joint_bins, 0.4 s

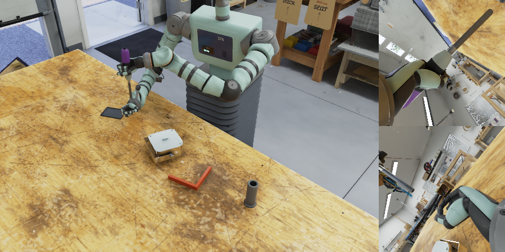R joints 14 28 -19 95 -3 16 123, 542 -151 148, 36 89 27, 93 -37 0, 0, tips 15 33 90, 16 43 92, 6 36 59. L joints 79 16 -49 92 30 -51 -28, 592 -161 368, 98 -17 -8, 17 98 6, 0, tips 30 -55 86, 16 -30 59, 4 -29 59. Torso joints 227. Base. Camera 1424 748 1026, -65 -45 -61, -56 83 0

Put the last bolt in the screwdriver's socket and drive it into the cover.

128 128 128 128 128 128 128 0 128 128 128 128 128 128 128 128 128 115 111 133 128 100 95 151 0 129 128 128 128 128 128 128 128 128 128 128 128 128
